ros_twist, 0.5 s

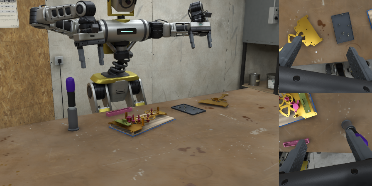R 481 -330 273, 10 5 -99, 21 -98 -3, 73. L 399 287 306, 41 -11 -91, -26 -96 0, 83. Base. Camera 1567 -703 450, -85 46 -25, 47 88 -1

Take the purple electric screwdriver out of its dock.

right_twist: {linear: {x: -0.058, y: -0.139, z: 0.038}, angular: {x: -0.06, y: 0.18, z: -0.36}}
right_gripper: {position: 0.073}
left_twist: {linear: {x: 0.000, y: 0.000, z: 0.000}, angular: {x: 0.00, y: 0.00, z: 0.00}}
left_gripper: {position: 0.083}
cmd_vel: {linear: {x: 0.000, y: 0.000}, angular: {z: 0.000}}
